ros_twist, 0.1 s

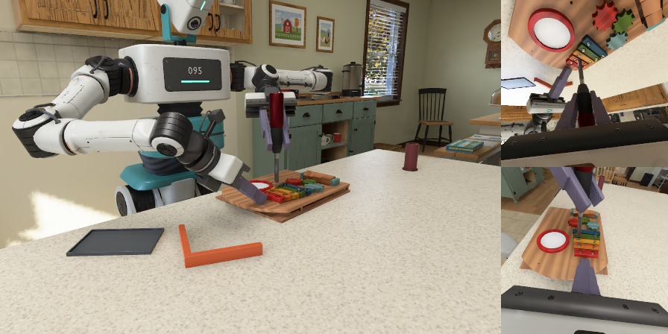R 526 -86 40, 2 77 -64, 100 -2 1, 0. L 517 -17 153, 66 -48 -58, 59 81 0, 29. Base. Camera 1026 -543 283, -73 63 -25, 66 75 -2

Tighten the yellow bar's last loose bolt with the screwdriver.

right_twist: {linear: {x: 0.000, y: 0.000, z: 0.000}, angular: {x: 0.00, y: 0.00, z: 0.00}}
right_gripper: {position: 0.004}
left_twist: {linear: {x: 0.000, y: 0.005, z: -0.023}, angular: {x: 0.00, y: 0.00, z: 0.00}}
left_gripper: {position: 0.000}
cmd_vel: {linear: {x: 0.000, y: 0.000}, angular: {z: 0.00}}
